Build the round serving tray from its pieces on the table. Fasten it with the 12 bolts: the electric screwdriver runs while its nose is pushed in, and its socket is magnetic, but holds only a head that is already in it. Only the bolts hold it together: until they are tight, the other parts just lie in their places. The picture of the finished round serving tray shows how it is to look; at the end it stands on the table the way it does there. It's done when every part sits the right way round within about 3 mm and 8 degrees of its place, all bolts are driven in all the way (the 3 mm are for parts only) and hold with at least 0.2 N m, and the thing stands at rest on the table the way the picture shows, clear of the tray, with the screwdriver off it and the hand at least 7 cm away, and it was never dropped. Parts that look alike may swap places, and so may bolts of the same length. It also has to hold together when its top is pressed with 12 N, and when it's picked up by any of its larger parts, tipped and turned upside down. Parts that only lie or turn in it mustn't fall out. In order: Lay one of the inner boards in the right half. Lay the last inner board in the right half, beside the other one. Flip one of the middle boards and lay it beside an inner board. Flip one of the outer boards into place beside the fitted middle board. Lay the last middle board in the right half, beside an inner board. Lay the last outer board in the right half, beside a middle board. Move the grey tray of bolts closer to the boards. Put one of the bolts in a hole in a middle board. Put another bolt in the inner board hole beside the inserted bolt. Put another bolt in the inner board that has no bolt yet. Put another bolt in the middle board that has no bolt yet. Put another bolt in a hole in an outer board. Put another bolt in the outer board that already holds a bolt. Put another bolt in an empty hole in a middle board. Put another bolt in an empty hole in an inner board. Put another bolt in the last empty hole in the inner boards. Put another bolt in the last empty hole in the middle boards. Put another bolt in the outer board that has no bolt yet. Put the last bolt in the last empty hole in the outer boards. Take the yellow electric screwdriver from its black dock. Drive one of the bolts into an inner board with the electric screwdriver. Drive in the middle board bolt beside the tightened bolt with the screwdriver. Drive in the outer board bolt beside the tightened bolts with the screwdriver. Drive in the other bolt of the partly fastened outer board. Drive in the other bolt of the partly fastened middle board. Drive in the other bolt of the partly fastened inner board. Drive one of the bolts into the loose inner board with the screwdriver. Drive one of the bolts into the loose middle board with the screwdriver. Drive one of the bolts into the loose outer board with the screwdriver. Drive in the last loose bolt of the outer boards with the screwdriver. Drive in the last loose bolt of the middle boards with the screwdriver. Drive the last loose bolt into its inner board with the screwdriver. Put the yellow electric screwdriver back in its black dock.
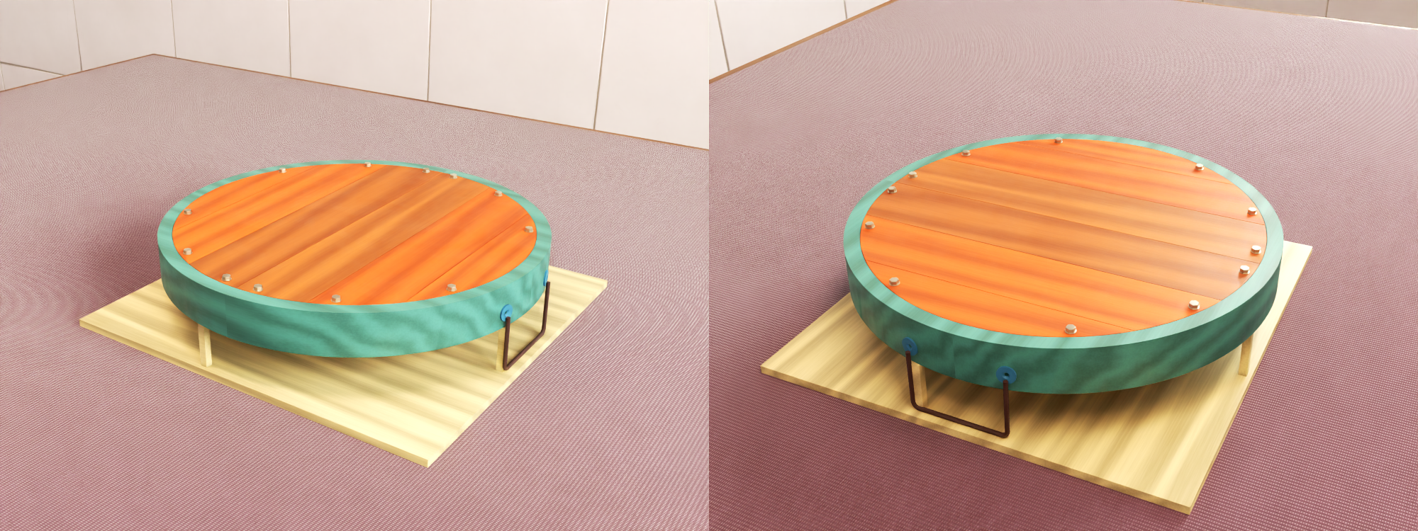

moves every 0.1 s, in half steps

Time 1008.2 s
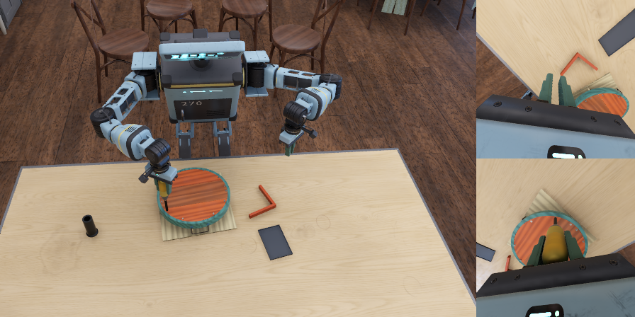C546 R435826520501600500409501541035e375782568 L558815564500600500436500423013e602774625

hold
hold
hold
hold
hold
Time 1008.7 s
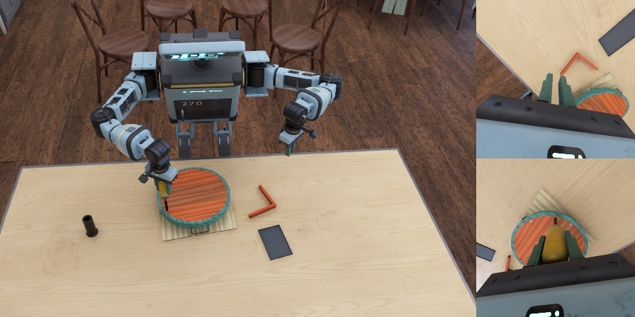C546 R435826520501600500409501541035e375782568 L558815564500600500436500423013e602774625

hold
hold
hold
R498512501
hold
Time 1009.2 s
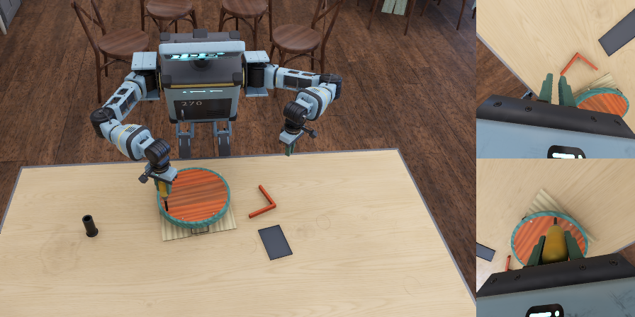C546 R435826520501600500409501541035e375782569 L558815564500600500436500423013e602774625

hold
hold
R498512499
hold
hold
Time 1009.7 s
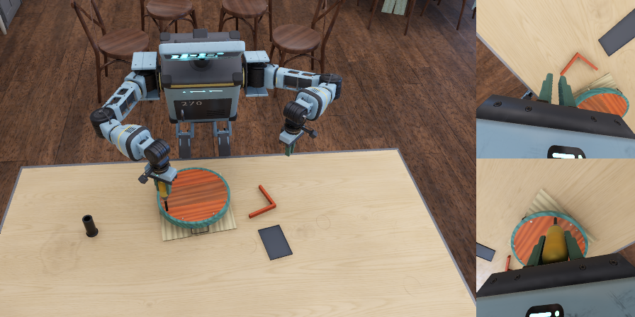C546 R435826520502600500409501541035e375783569 L558815564500600500436500423013e602774625

hold
hold
hold
R498512501
hold
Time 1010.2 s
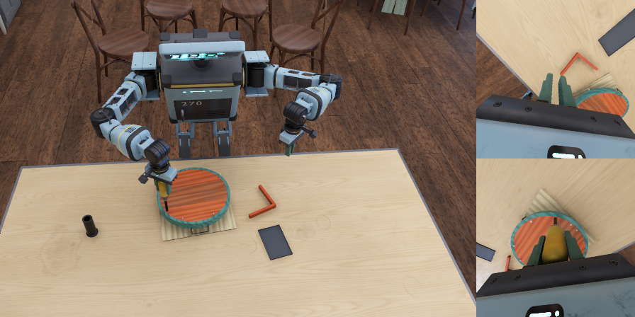C546 R435826520502600500409501541035e375783569 L558815564500600500436500423013e602774625

hold
hold
hold
R498512501
hold
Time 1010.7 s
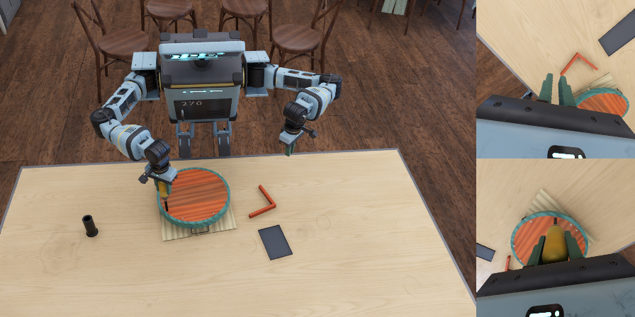C546 R435826520502600500409501541035e375783569 L558815564500600500436500423013e602774625

hold
hold
R500510500
hold
hold
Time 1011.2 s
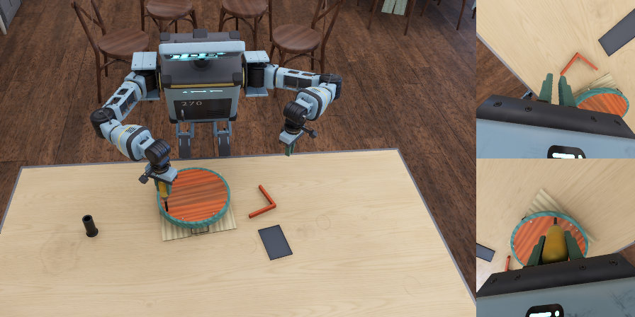C546 R435826520501600500409501541035e375783568 L558815564500600500436500423013e602774625

R498512501
hold
hold
hold
hold
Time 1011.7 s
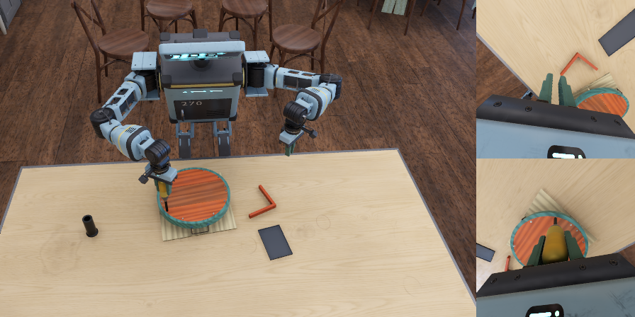C546 R435827520501600500409501541035e375783569 L558815564500600500436500423013e602774625

hold
hold
R500512500
hold
hold
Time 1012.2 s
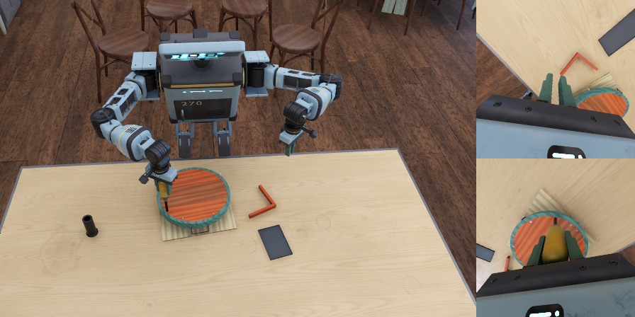C546 R435827520501600500409501541035e375783568 L558815564500600500436500423013e602774625

hold
hold
hold
hold
hold
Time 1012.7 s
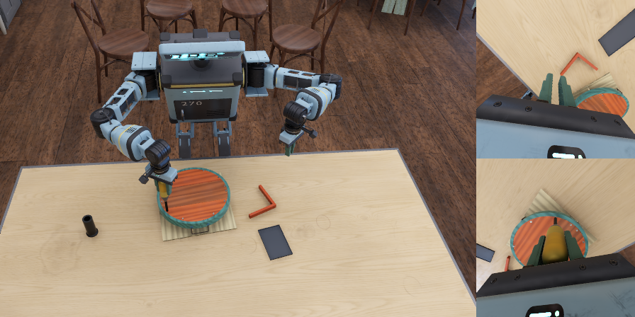C546 R435827520501600500409501541035e375783568 L558815564500600500436500423013e602774625

hold
hold
hold
hold
hold
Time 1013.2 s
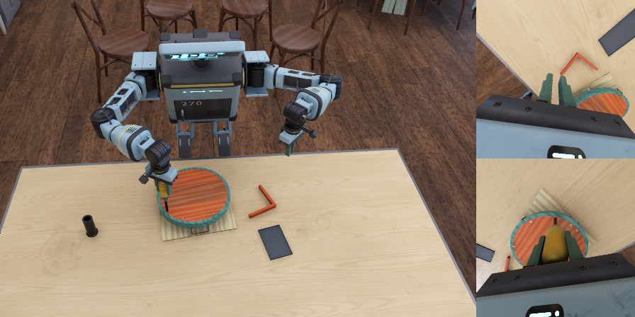C546 R435827520501600500409501541035e375783568 L558815564500600500436500423013e602774625

hold
hold
R500498500
R500474500
R514462492
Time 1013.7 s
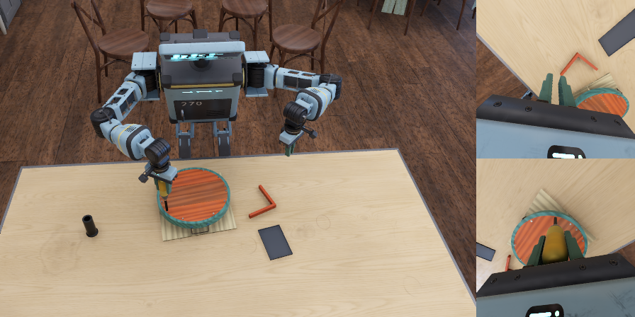C546 R435823520501600501409501541035e375782568 L558815563500600501436500423013e602774625

R540464474
R557480465
R557494465
R548500472
R539504476
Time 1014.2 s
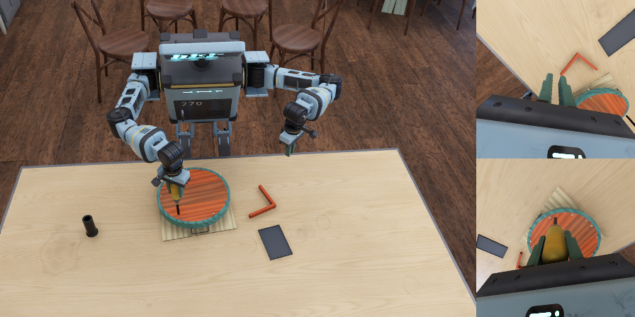C546 R449820511501600501409500541035e393778565 L558815563500600500436500423013e602774625

R530508483
R518514491
R507512496
R501506498
R500500500
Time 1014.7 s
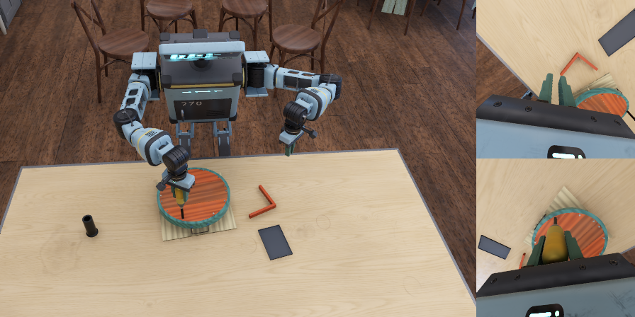C546 R452823509501600501409501541035e399779564 L558815563500600500436500423013e602774625

hold
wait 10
R499500502
R499502502
R501504502
R501504502
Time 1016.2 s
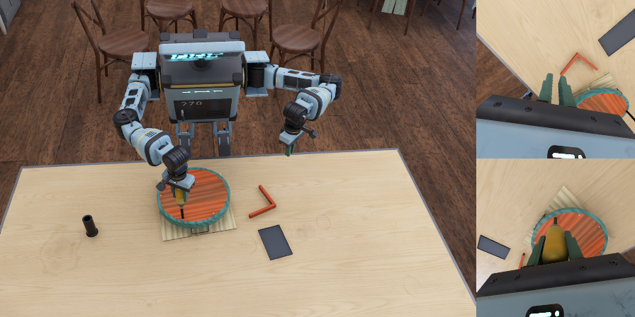C546 R452824510501600501409501541035e398780564 L558815563500600500436500423013e602774625

R501504502
R500508500
R500512500
R500514500
R500516500
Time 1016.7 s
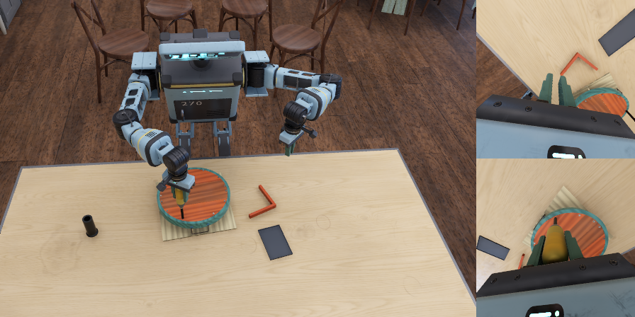C546 R452825510501600500409501541035e398780564 L558815564500600500436500423013e602774625

R500516500
hold
hold
hold
hold
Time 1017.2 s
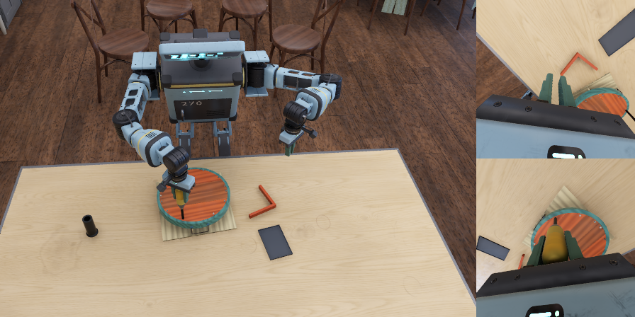C546 R452825510501600500409501541035e398781564 L558815564500600500436500423013e602774625

hold
hold
hold
hold
hold
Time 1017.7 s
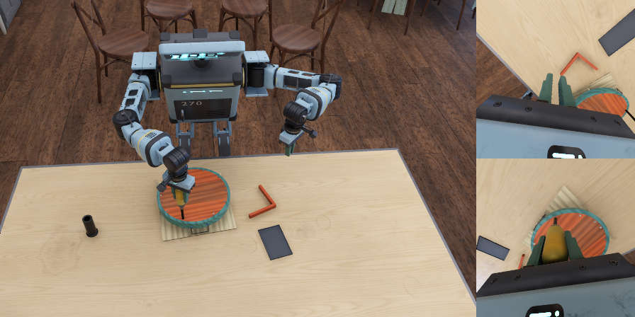C546 R452826510501600500409501541035e398781564 L558815564500600500436500423013e602774625

hold
R498510501
hold
R498512501
hold
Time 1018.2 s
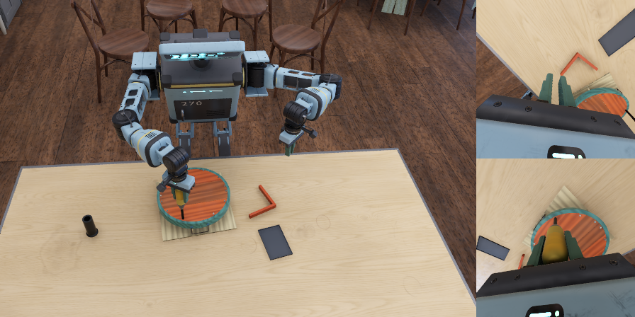C546 R452826510501600500409501541035e397781564 L558815564500600500436500423013e602774625

hold
hold
hold
hold
R499510502
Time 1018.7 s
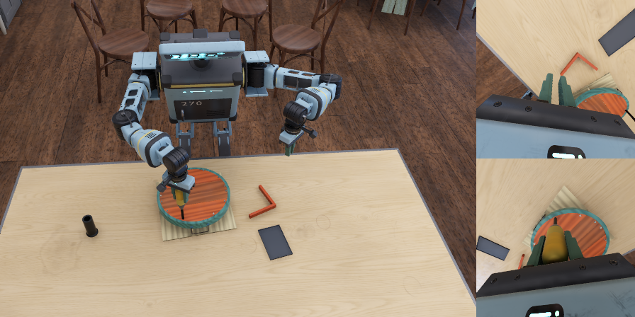C546 R452826510501600500409501541035e397781564 L558815564500600500436500423013e602774625

hold
R500510500
R500510500
hold
hold
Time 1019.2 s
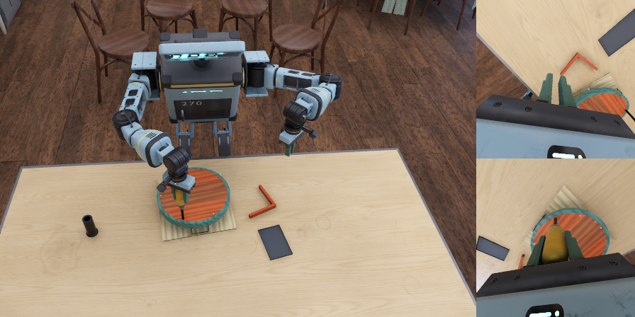C546 R452826510501600500409501541035e397781564 L558815564500600500436500423013e602774625

R498510501
hold
R498512501
hold
hold
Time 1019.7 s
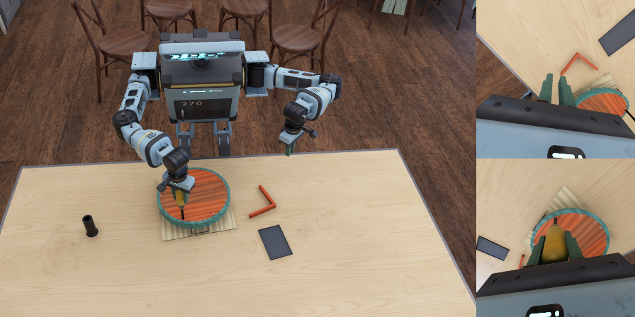C546 R452826510501600500409501541035e397781564 L558815564500600500436500423013e602774625

hold
hold
R500512500
hold
hold
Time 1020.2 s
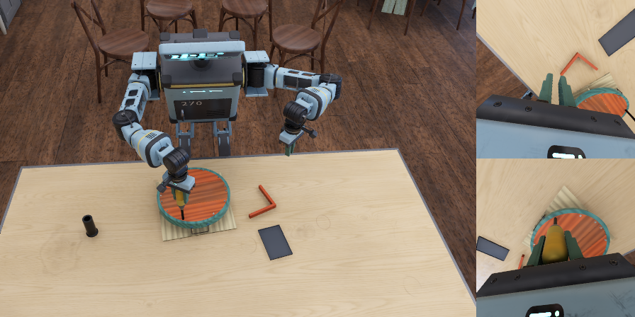C546 R452826510501600500409501541035e397781564 L558815564500600500436500423013e602774625

hold
hold
hold
hold
R498512501
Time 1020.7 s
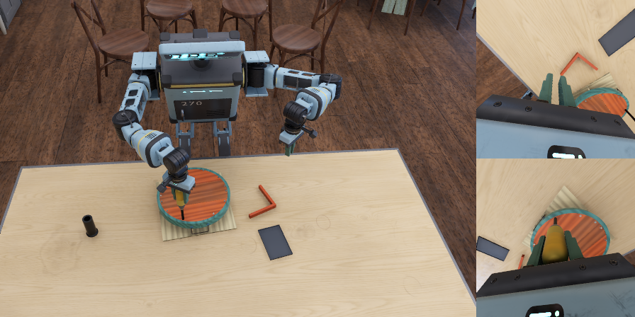C546 R452826510501600500409501541035e397781564 L558815564500600500436500423013e602774625

hold
hold
hold
hold
hold
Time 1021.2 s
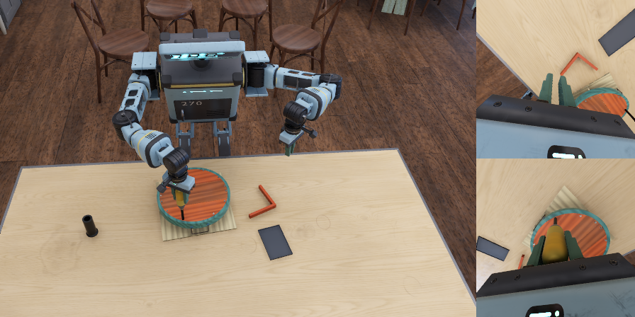C546 R452827510501600500409501541035e397781564 L558815564500600500436500423013e602774625

R498512501
hold
hold
hold
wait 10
R500502500502498501500
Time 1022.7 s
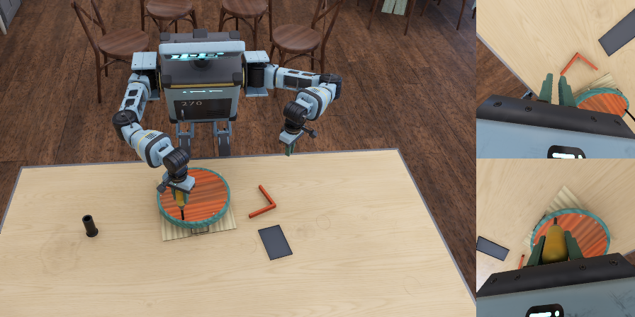C546 R452827510501600500409501541035e397781564 L558815564500600500436500423013e602774625

R504478501502496501500
R520464505500492500500
R553466512500486500500
R578478517500484500500
R583490520498486501500
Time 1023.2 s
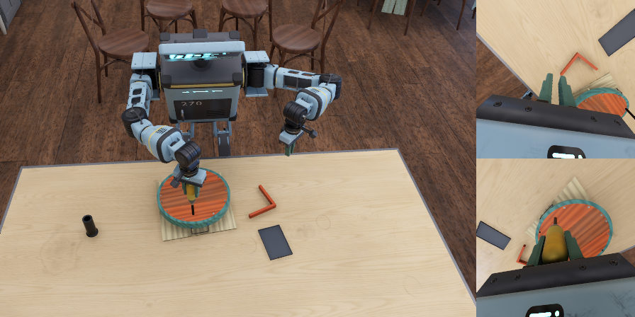C546 R465820512501600501405501531035e407778565 L558815563500600500436500423013e602774625

R574496518498490501500
R563500517500490500500
R552502514500490500500
R543504513500492500500
R534506509500494500500
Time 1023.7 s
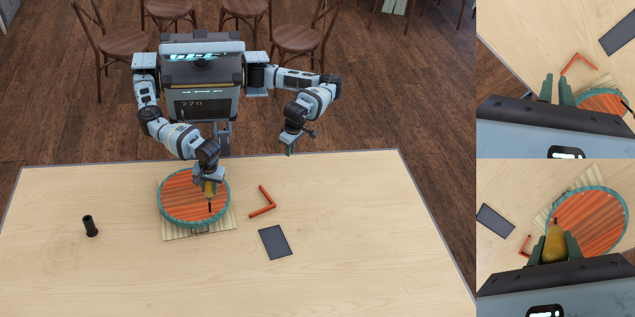C546 R480821517501600501403500522035e421777567 L558815563500600500436500423013e602774625

R522510504500496500500
R511512503
hold
R500500500
hold
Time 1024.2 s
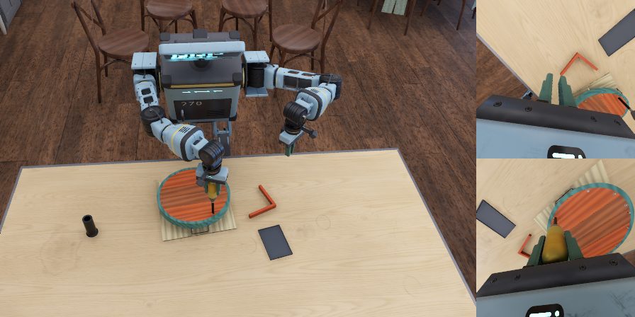C546 R482823517500600501402500521035e424778567 L558815563500600500436500423013e602774625

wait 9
R500500500
R502500499
R502502499
hold
R500504500
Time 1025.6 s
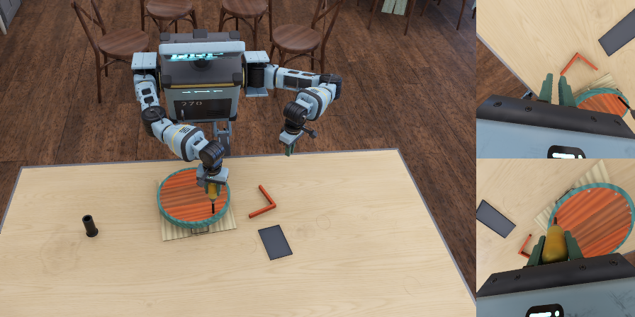C546 R482824517500600501402500521035e425778568 L558815563500600500436500423013e602774625

R502504499
R502508499
R500512500
R500512500
R499516498
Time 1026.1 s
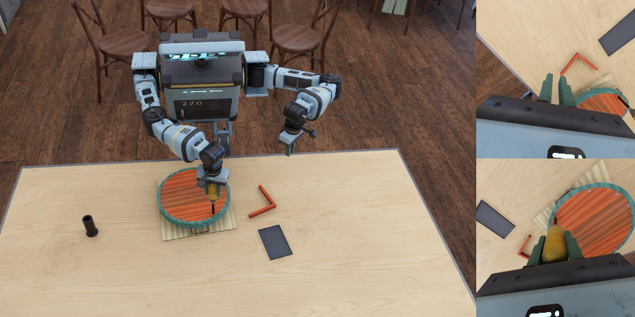C546 R482825517500600500402500521035e425779568 L558815563500600500436500423013e602774625

R499514498
hold
hold
hold
hold
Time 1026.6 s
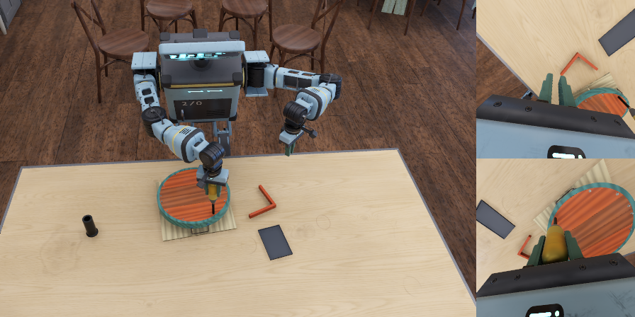C546 R482825517500600500402500521035e425779568 L558815564500600500436500423013e602774625

hold
hold
hold
hold
hold
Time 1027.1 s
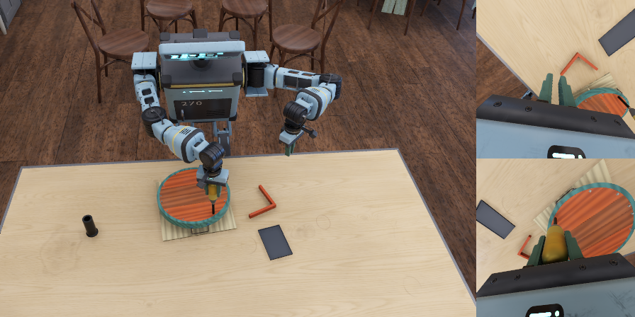C546 R482826517500600500402500521035e425779568 L558815564500600500436500423013e602774625

hold
hold
R500512500
hold
hold
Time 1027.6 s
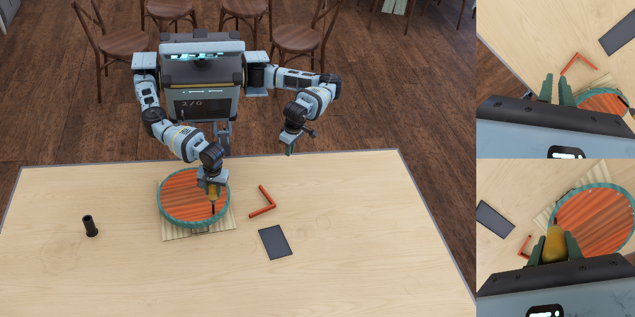C546 R482826517500600500402500521035e425779568 L558815564500600500436500423013e602774625

hold
hold
hold
hold
hold
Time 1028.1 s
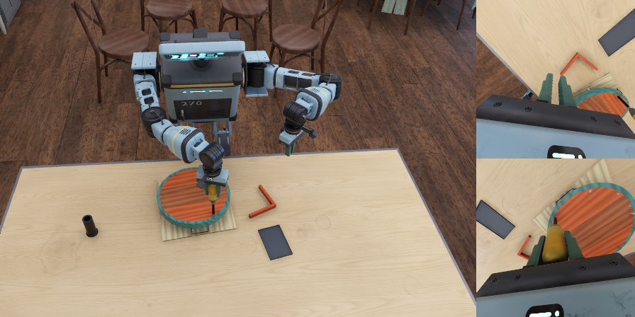C546 R482826517500600500402500521035e424780567 L558815564500600500436500423013e602774625

hold
R500512500
hold
hold
hold
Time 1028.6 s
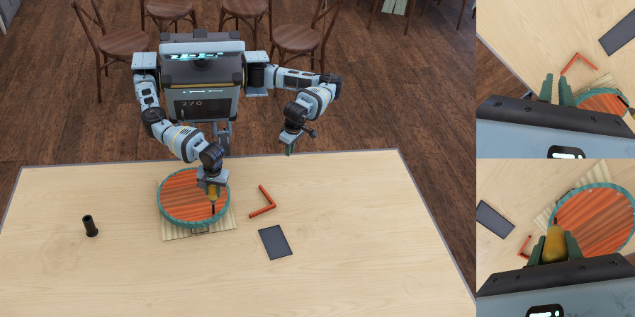C546 R482826517500600500402500521035e424780567 L558815564500600500436500423013e602774625

hold
hold
hold
hold
R499512498
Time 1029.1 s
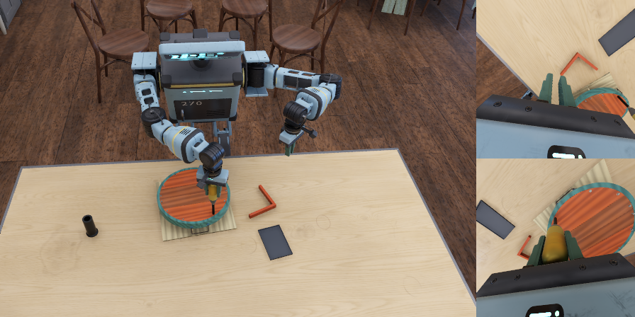C546 R482826517500600500402500521035e424780567 L558815564500600500436500423013e602774625

hold
hold
R502512499
hold
hold
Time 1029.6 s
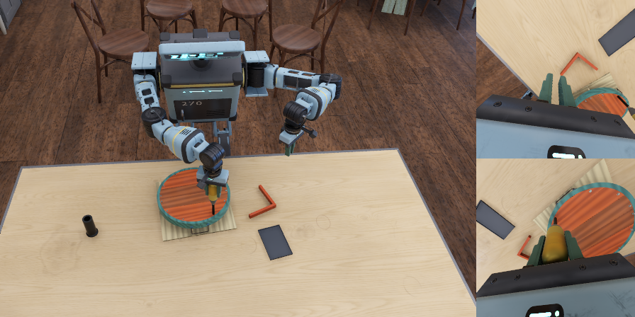C546 R482826517500600500402500521035e425780568 L558815564500600500436500423013e602774625

hold
hold
hold
hold
R500512500
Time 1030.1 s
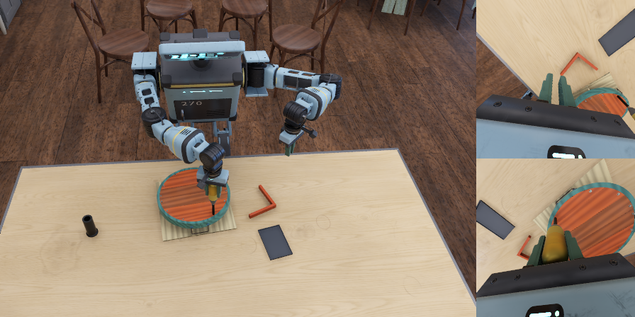C546 R482827517500600500402500521035e425780568 L558815564500600500436500423013e602774625

hold
hold
hold
R499512498
hold
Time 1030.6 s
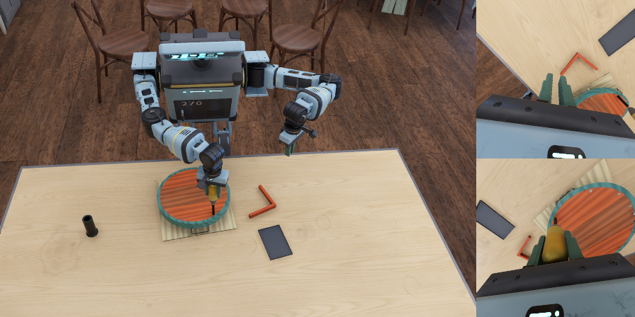C546 R482827517500600500402500521035e425780567 L558815564500600500436500423013e602774625

hold
hold
hold
hold
R500512500500500500500
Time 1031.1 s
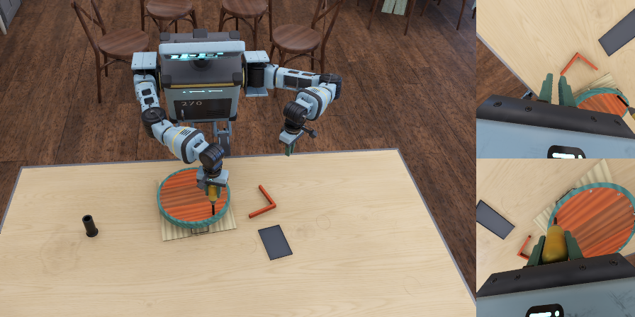C546 R482827517501600500402500521035e425780567 L558815564500600500436500423013e602774625

hold
hold
hold
hold
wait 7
R500504500
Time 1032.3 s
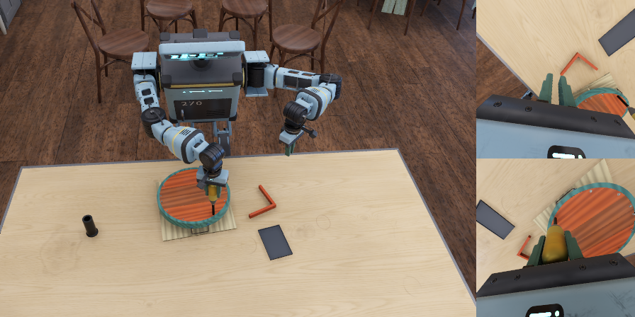C546 R482827517501600500402500521035e424780567 L558815564500600500436500423013e602774625

R501482502
R506464513
R523464535
R534474553
R537490556
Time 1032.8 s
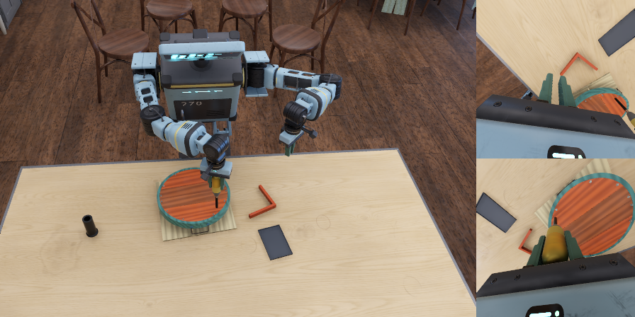C546 R487820524500600500402500521035e424777568 L558815563500600500436500423013e602774625

R532498547
R526504538
R519506530
R511510518
R505512509
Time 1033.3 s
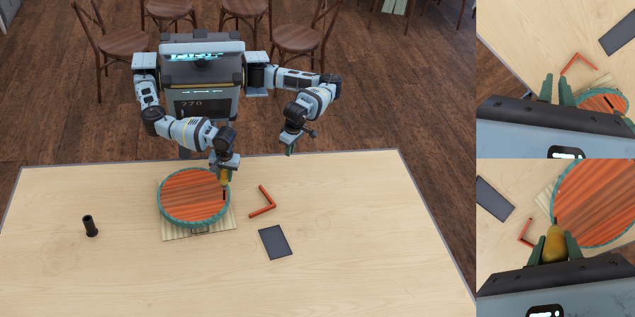C546 R493822533500600500402500521035e424778568 L558815563500600500436500423013e602774625

hold
R500500500
hold
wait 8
R500500500
R500502500
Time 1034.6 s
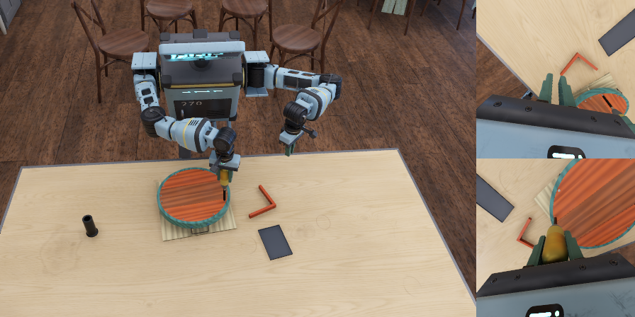C546 R493823533501600501402500521035e424779567 L558815563500600500436500423013e602774625

R502502499
R502502499
R500504500
R500506500
R500508500
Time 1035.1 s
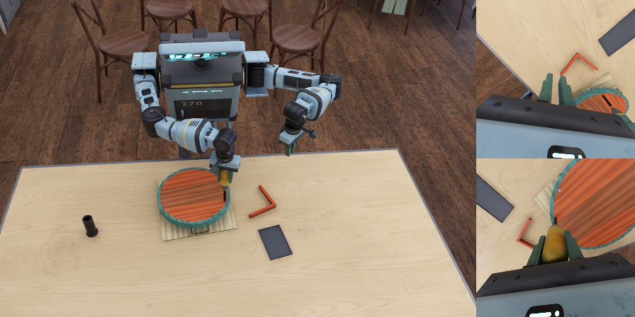C546 R493824533501600500402500521035e425779568 L558815563500600500436500423013e602774625

R500512500
R500514500
R500516500
R500516500
R500514500
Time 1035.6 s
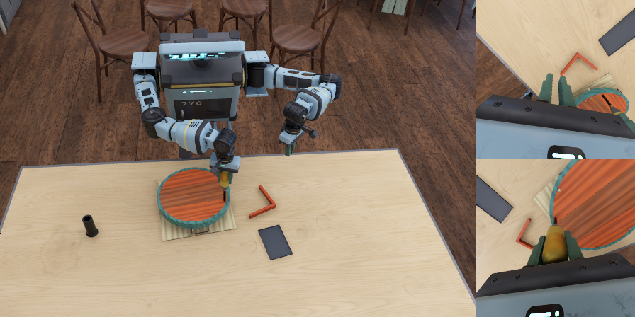C546 R493825533500600501402500521035e425780567 L558815564500600500436500423013e602774625

hold
hold
hold
hold
hold
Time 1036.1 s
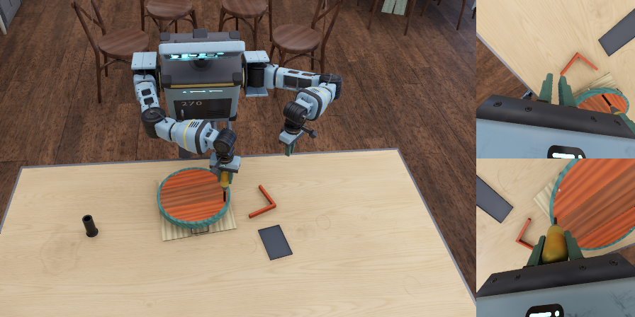C546 R493825533500600500402500521035e424780567 L558815564500600500436500423013e602774625

hold
hold
hold
hold
R500512500
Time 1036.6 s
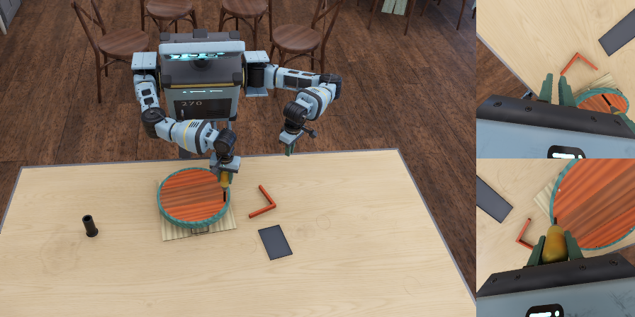C546 R493826533500600500402500521035e424780567 L558815564500600500436500423013e602774625

hold
hold
hold
hold
hold
